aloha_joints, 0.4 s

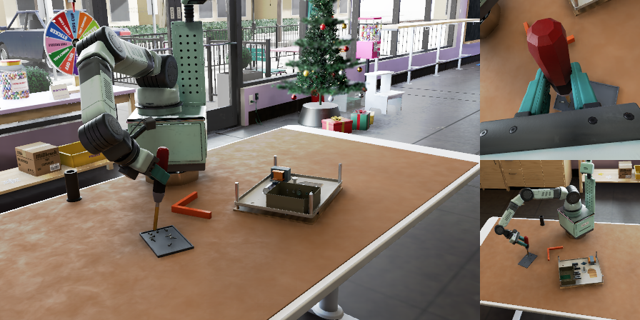R joints 19 69 30 63 1 92 46, 487 16 174, -61 44 -66, 65 75 -9, 31. Camera 1654 178 572, -95 4 -30, 5 100 -2
[0.332, 1.211, 0.522, 1.098, 0.012, 1.607, 0.807, 0.33]

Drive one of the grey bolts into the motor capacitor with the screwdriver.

[0.156, 1.103, 0.470, 1.244, -0.123, 1.469, 0.991, 0.00]
